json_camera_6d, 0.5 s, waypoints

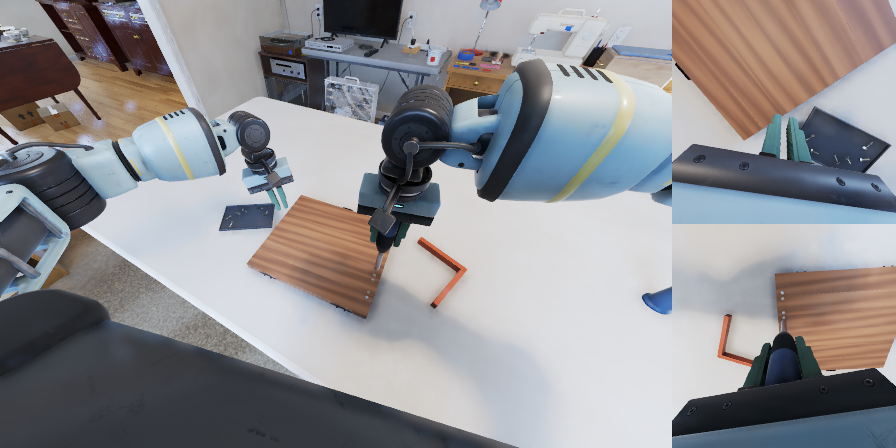R 92 24 413, 0 64 77, -97 -19 15, 32. L -151 -54 618, 15 67 73, -95 31 -9, 9. Base. Head 14 50. Camera 1262, 0 -64 -77
{"right": {"position": [0.092, 0.024, 0.413], "rotation": [-0.240, 0.749, -0.618, -0.971, -0.186, 0.151], "gripper": 0.032}, "left": {"position": [-0.151, -0.054, 0.618], "rotation": [0.284, 0.679, -0.677, -0.947, 0.311, -0.085], "gripper": 0.009}, "base": [0.000, 0.000, 0.000], "head": [0.247, 0.874]}

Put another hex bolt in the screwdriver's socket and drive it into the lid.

{"right": {"position": [0.092, 0.023, 0.412], "rotation": [-0.240, 0.749, -0.618, -0.971, -0.186, 0.151], "gripper": 0.000}, "left": {"position": [-0.210, -0.071, 0.648], "rotation": [0.081, 0.764, -0.641, -0.997, 0.063, -0.051], "gripper": 0.010}, "base": [0.000, 0.000, 0.000], "head": [0.249, 0.874]}
